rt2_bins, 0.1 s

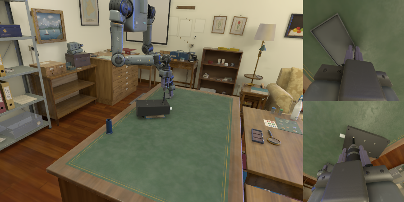R 356 -87 284, 4 -2 -100, -50 -86 0, 37. L 289 368 31, 12 20 -97, 87 -50 0, 10. Base. Camera 783 -1431 750, -34 85 -40, 92 39 5

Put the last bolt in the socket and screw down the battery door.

0 128 128 128 128 128 128 181 128 128 127 133 125 128 228 128 128 128
